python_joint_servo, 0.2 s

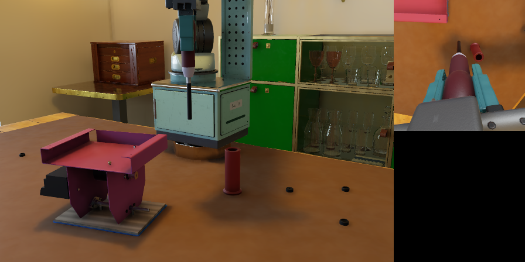R joints -48 13 -16 108 4 60 92, 339 203 374, 0 0 -100, -88 -47 0, 37. Camera 1062 734 417, -79 -56 -26, -57 82 -2
arm.servo_j([-0.839, 0.222, -0.275, 1.886, 0.069, 1.049, 1.611])
arm.gripper.move(0.037)

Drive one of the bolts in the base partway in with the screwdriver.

arm.servo_j([-0.748, 0.253, -0.304, 1.849, 0.088, 1.049, 1.485])
arm.gripper.move(0.027)
